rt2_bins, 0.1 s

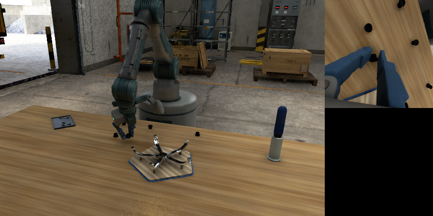R 484 -22 798, -41 -15 -90, -69 69 20, 20. Base. Camera 1384 407 1265, -90 -28 -34, -31 95 1

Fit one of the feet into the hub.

0 129 134 132 133 125 128 255 128 128 128
